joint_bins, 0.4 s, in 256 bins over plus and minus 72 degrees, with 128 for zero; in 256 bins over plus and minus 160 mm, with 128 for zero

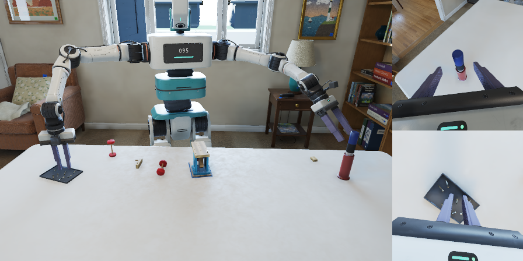R joints 101 71 -141 70 -70 55 172, 403 -588 31, -1 0 -100, 2 100 0, 25. L joints 75 54 -80 61 -130 50 -131, 700 552 187, 62 35 -71, 48 -88 -1, 89. Torso joints 387. Base. Camera 1511 -280 642, -89 22 -40, 24 97 0

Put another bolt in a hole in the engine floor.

124 128 131 127 128 127 127 26 129 128 128 129 128 129 128 178 124 128 128 128
